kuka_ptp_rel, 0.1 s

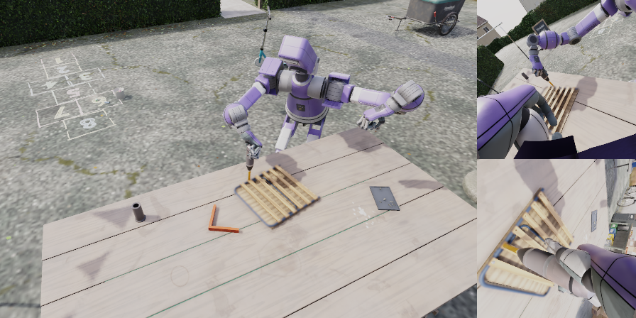R joints 104 18 -37 72 69 -84 -107, 696 -56 180, 76 13 -63, -46 80 -39, 0, tips 70 93 79, 21 40 86, 5 39 74, -12 43 47. L joints 142 78 -71 85 -56 104 133, 430 390 312, 1 0 -100, -36 93 0, 4, tips 18 -33 107, 18 -61 108, 6 -43 74, -10 -40 66. Torso joints 294. Base. Camera 1641 343 1063, -69 -33 -64, -42 91 -1

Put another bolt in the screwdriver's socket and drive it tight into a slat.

R: PTP_REL {A1 0.22, A2 -0.06, A3 -0.38, A4 0.76, A5 -0.54, A6 -0.24, A7 0.61}
L: PTP_REL {A1 0.01, A2 0.04, A3 0.01, A4 0.05, A5 0.02, A6 0.00, A7 0.02}
L: GRIP(4.3)
